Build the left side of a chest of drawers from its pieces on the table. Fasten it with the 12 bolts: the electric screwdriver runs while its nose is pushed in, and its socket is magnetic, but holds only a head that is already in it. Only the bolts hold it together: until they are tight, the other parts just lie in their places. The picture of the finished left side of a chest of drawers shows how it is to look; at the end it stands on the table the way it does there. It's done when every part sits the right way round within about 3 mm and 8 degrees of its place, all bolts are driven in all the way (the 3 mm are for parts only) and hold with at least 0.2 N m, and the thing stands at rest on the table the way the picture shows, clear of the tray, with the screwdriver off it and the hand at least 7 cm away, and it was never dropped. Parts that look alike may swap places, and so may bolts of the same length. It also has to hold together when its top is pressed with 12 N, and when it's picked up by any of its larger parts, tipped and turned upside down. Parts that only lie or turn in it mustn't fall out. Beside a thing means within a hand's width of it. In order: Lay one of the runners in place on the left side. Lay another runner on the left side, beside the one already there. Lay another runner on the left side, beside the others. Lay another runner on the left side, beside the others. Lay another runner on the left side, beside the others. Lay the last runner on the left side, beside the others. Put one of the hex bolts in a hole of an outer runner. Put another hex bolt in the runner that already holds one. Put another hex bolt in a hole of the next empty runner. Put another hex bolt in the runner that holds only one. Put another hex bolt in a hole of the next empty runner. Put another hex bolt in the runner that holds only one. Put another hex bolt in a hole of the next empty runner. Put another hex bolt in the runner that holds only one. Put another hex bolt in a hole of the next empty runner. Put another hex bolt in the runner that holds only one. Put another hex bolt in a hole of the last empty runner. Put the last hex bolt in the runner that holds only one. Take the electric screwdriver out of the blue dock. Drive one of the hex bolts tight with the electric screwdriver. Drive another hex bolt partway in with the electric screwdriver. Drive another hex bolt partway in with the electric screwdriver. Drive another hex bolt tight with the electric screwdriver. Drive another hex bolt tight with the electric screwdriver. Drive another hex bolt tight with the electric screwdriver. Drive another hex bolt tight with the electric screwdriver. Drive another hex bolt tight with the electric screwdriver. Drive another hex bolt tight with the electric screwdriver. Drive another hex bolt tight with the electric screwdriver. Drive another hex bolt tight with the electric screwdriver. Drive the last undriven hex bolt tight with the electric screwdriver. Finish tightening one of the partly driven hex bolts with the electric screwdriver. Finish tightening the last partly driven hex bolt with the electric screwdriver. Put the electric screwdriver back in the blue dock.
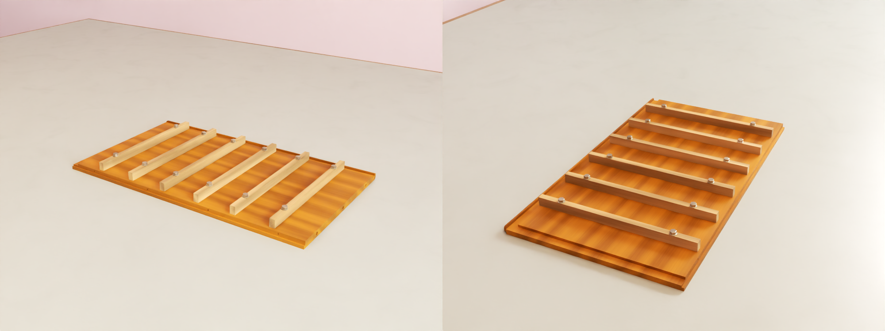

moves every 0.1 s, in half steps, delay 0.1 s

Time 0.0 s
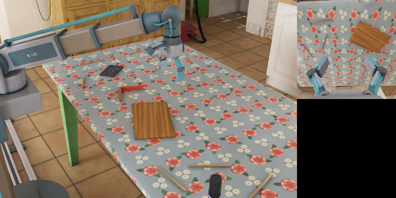C530 R517647552501600500449501586096e494597557

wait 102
B500498500
B500490500
B500477500
B499464500
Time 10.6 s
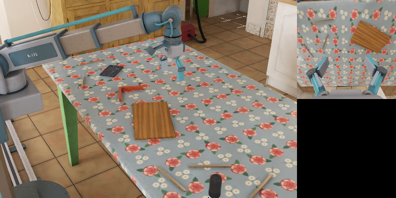C530 R518647550501600499449501586096e495597556

B499454500
B500446500
B500441500
B499438501
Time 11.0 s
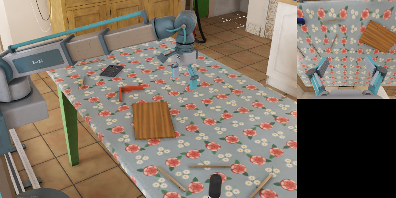C530 R529647531501600499449501586096e504597540

B499437501
B499439500
B499445500
B500453500
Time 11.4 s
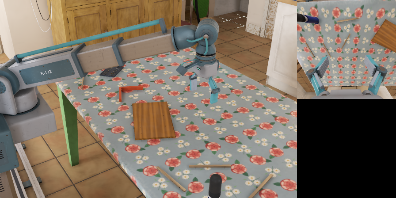C530 R543648508501600500449501586096e518597516

B500462500
B499472500
B499485500
hold
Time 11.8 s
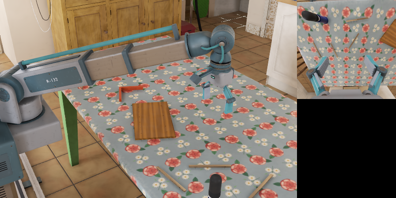C530 R551648494501600500449501586096e527597501

hold
hold
hold
hold
